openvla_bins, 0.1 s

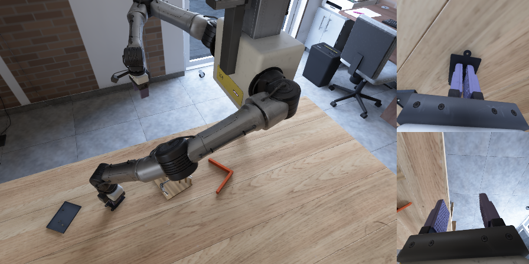R -262 -188 1095, -2 68 74, -58 -61 54, 58. L -343 276 982, -2 68 74, 86 39 -33, 7. Base. Camera 1701, 2 -68 -73

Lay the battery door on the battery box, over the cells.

128 128 128 128 128 128 158 133 118 121 128 140 142 0 128 128 128
